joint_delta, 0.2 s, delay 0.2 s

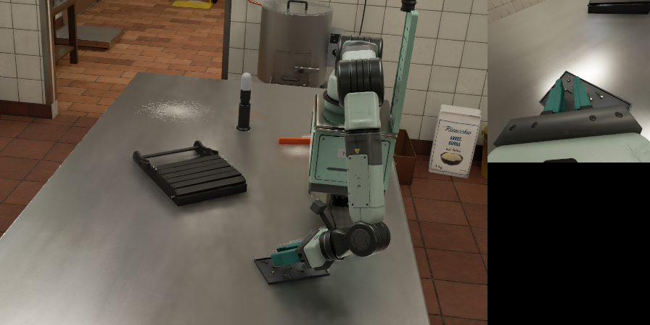R joints -86 77 10 80 -64 78 -19, 150 424 36, 79 -33 -51, -39 -92 0, 20. Camera 143 1740 874, 7 -90 -42, -99 -11 6

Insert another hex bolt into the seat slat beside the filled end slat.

R506501495507494490503494
